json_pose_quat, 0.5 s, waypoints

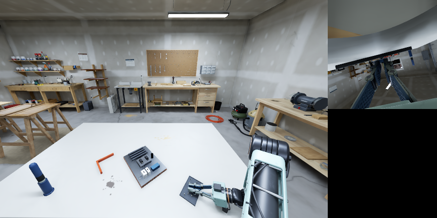R 446 -34 29, 38 88 -30, -92 40 1, 11. Base. Camera 13 134 719, 93 0 -37, 0 -100 0
{"arm": {"position": [0.446, -0.034, 0.029], "rotation": [0.494, -0.441, 0.675, 0.327], "gripper": 0.011}, "base": [0.000, 0.000, 0.000]}

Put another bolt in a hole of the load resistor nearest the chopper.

{"arm": {"position": [0.447, -0.034, 0.022], "rotation": [0.491, -0.445, 0.673, 0.327]}}
